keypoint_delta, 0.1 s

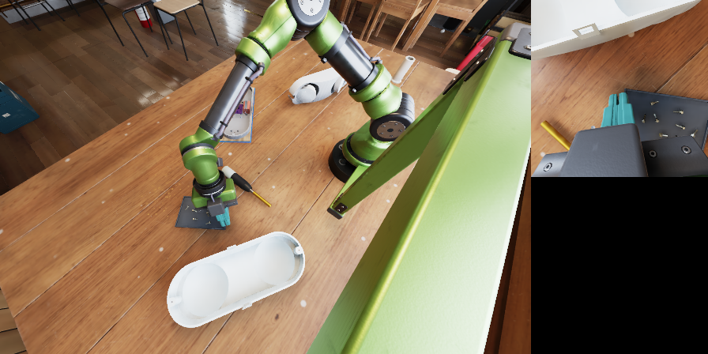R -112 482 127, 8 94 -34, -97 -1 -25, 2. Camera 527, 0 88 47, 100 0 0

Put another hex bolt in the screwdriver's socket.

R539490498498506518509505515
